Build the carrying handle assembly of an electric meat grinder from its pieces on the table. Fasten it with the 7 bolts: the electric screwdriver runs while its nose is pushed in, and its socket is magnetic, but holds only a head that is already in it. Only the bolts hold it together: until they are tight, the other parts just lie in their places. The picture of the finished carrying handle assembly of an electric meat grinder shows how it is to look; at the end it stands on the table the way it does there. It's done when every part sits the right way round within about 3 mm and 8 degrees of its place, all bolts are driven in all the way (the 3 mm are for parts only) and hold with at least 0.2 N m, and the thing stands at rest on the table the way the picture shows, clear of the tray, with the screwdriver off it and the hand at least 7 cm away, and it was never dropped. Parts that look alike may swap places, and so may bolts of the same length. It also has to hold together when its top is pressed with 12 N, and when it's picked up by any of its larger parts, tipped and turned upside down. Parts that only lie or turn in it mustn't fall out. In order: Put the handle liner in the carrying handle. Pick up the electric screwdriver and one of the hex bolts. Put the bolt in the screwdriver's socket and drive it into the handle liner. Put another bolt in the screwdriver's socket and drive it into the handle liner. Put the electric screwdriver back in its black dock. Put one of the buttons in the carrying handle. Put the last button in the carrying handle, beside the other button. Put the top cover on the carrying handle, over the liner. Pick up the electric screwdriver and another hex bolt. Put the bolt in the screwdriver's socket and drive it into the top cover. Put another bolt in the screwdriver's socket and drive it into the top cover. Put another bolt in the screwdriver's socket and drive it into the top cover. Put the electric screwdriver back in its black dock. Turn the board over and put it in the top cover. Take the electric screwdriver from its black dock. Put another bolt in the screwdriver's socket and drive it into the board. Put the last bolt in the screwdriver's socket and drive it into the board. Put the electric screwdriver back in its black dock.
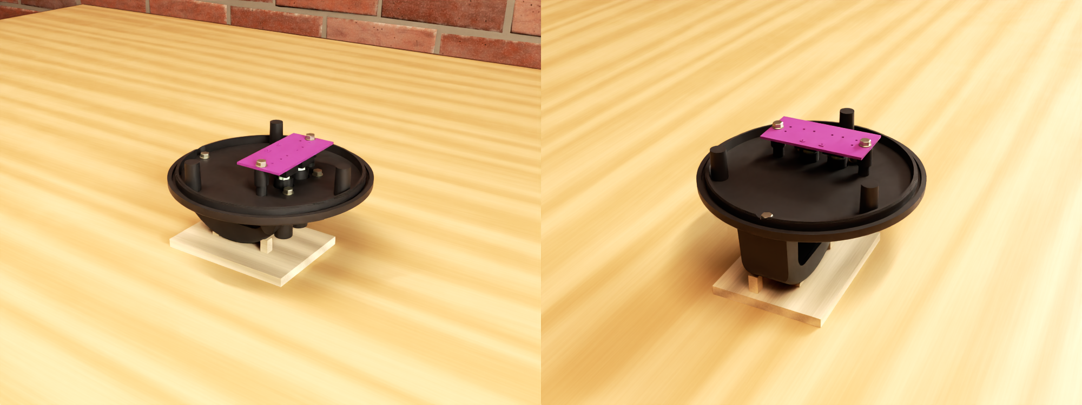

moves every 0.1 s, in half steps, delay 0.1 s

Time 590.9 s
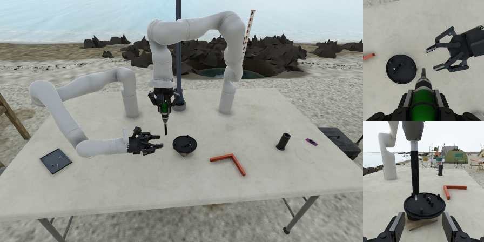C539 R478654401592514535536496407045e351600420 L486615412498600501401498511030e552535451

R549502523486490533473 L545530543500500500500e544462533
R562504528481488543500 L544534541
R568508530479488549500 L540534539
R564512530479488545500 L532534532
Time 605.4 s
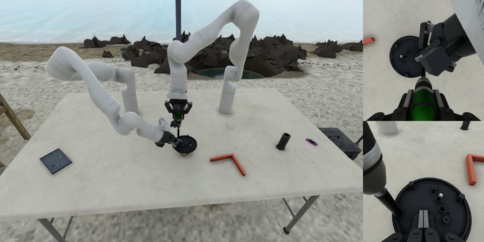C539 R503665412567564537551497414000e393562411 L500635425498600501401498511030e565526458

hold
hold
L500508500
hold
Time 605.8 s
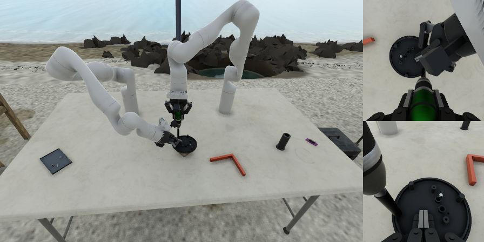C539 R503665412567564537551497414000e393562411 L500635425498600501401498511030e565526458

hold
L502510500
hold
L502508500
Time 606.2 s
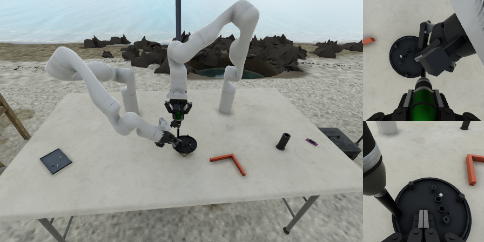C539 R503665412567564537551497414000e393562411 L500635425498600501401498511030e565526458

hold
hold
hold
hold
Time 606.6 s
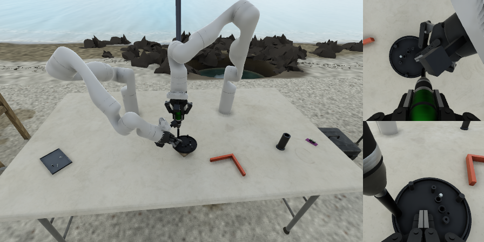C539 R503665412567564537551497414000e393562411 L500635425497600501401497511030e565526458

L500506500
hold
hold
L502510500
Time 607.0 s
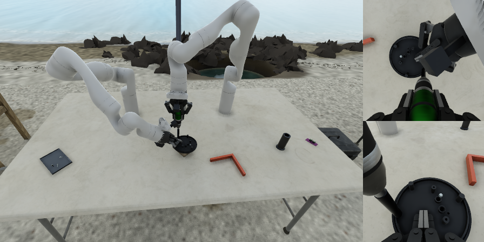C539 R503665412567564537551497414000e393562411 L500635425498600501401498511030e565526458

hold
L502508500
hold
hold
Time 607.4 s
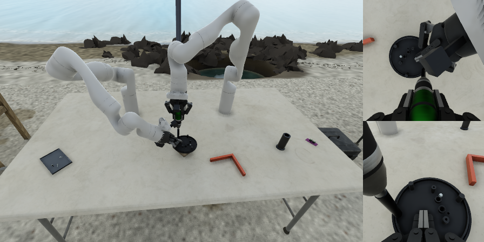C539 R503665412567564537551497414000e393562411 L500635425497600501401497511030e565526458

hold
hold
hold
L500510500
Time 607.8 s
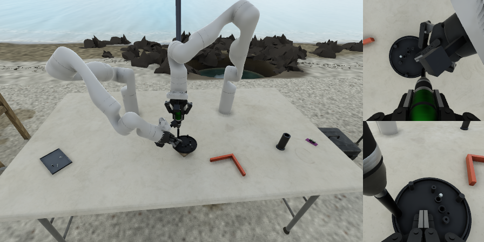C539 R503665412567564537551497414000e393562411 L500635425497600501401497511030e565526458

hold
hold
hold
L502510500
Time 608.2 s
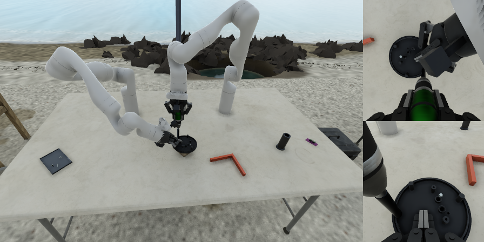C539 R503665412567564537551497414000e393562411 L500635425498600501401498511030e565526457

hold
hold
hold
hold
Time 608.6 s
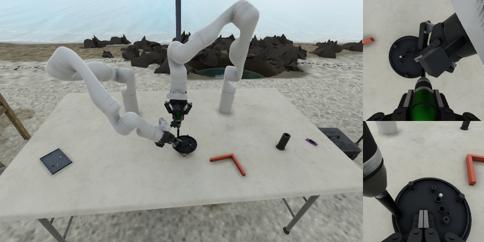C539 R503665412567564537551497414000e393562411 L500635425498600501401497511030e565526457

hold
hold
Le513512477
hold
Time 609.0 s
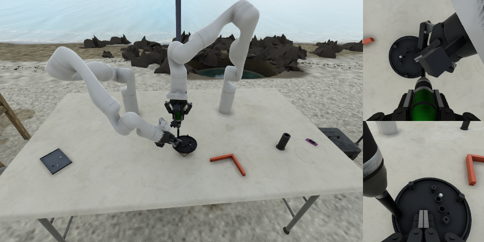C539 R503665412567564537551497414000e393562411 L499635425498600501401497511030e565526457

hold
hold
hold
hold
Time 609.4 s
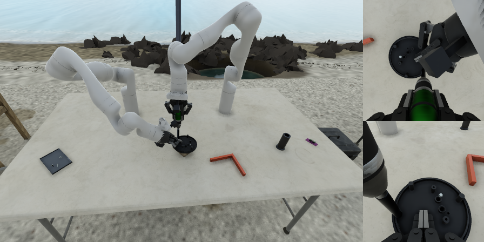C539 R503665412567564537551497414000e393562411 L500635425497600501401497511030e567527455

hold
hold
hold
hold
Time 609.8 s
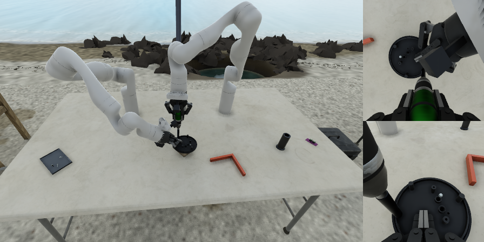C539 R503665412567564537551497414000e393562411 L500635425497600501401497511030e567527455

hold
hold
hold
hold
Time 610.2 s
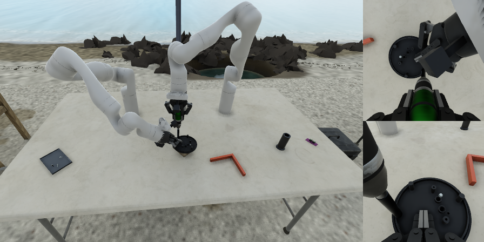C539 R503665412567564537551497414000e393562411 L500635425497600501401497511030e567527455

hold
hold
hold
hold
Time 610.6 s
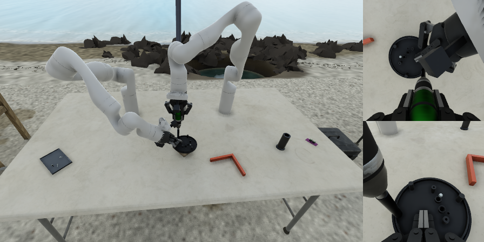C539 R503665412567564537551497414000e393562411 L500635425497600501401497511030e567527455

hold
hold
hold
hold
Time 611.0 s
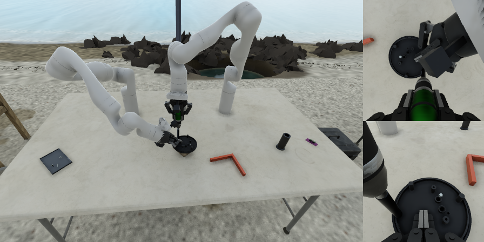C539 R503665412567564537551497414000e393562411 L500635425497600501401497511030e567527455

hold
hold
hold
hold
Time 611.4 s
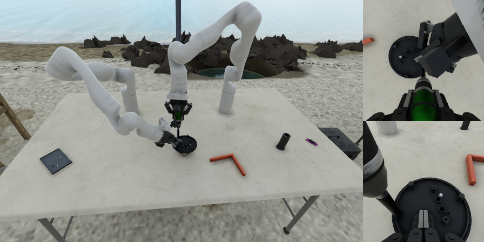C539 R503665412567564537551497414000e393562411 L500635425497600501401497511030e567527455

hold
hold
hold
hold
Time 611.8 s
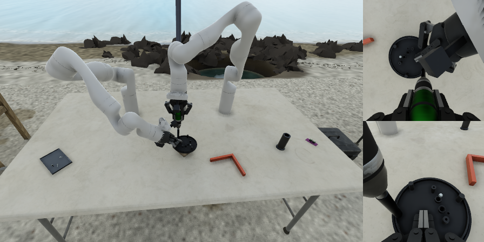C539 R503665412567564537551497414000e393562411 L500635425497600501401497511030e567527455

hold
hold
hold
hold
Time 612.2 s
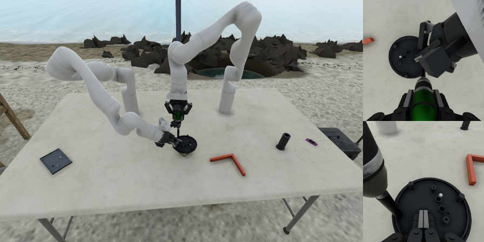C539 R503665412567564537551497414000e393562411 L500635425497600501401497511030e567527455

hold
hold
hold
hold
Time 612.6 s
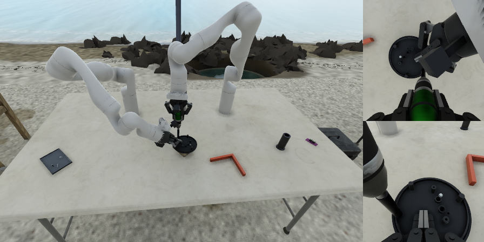C539 R503665412567564537551497414000e393562411 L500635425497600501401497511030e567527455

hold
hold
hold
hold
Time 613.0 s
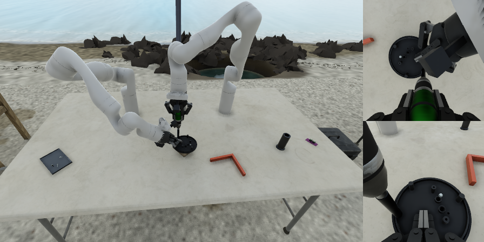C539 R503665412567564537551497414000e393562411 L500635425497600501401497511030e567527455

hold
hold
hold
hold
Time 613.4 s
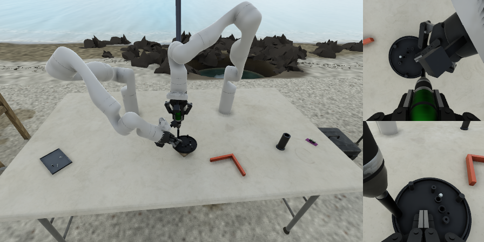C539 R503665412567564537551497414000e393562411 L500635425497600501401497511030e567527455

hold
hold
hold
hold
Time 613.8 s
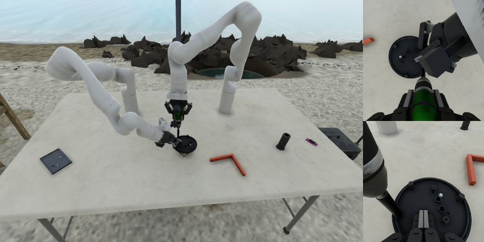C539 R503665412567564537551497414000e393562411 L500635425497600501401497511030e567527455

hold
hold
hold
hold
